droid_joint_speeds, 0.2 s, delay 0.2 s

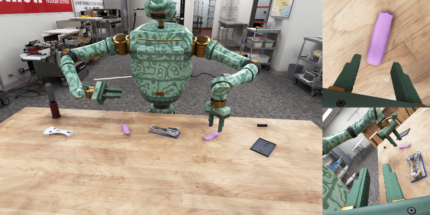R joints 74 71 -91 106 -18 65 -106, 431 -181 943, 0 100 0, 87 0 -50, 22. L joints 79 56 -79 104 110 -108 -149, 485 300 814, -4 4 -100, -78 -62 0, 48. Torso joints 245. Base. Camera 1311 100 1326, -89 -7 -45, -8 100 1

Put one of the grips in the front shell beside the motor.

[0.00, 0.00, 0.00, 0.00, 0.00, 0.00, 0.00, 0.80, 0.00, 0.00, 0.00, 0.00, 0.00, 0.00, 0.00, 0.56, 0.000, 0.000, 0.000, 0.00]
